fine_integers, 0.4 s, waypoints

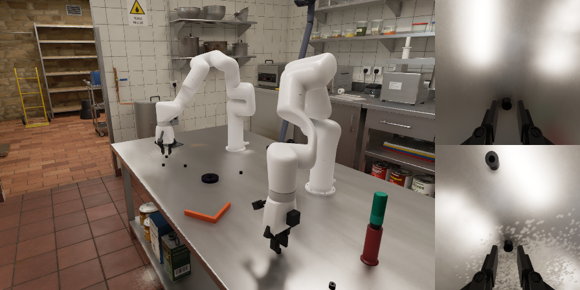R 481 -430 46, 0 0 -100, 79 -61 -1, 30. L 498 544 40, 0 0 -100, -99 -13 0, 30. Camera 1022 1076 584, -48 -82 -31, -86 51 -2
48134,-43023,4558,-28146,-13821,29,3003,49848,54441,4049,-23578,20727,12,3002

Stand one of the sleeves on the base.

48129,-43025,4561,-28148,-13818,29,3002,50026,54497,2749,-23583,20709,7,3003
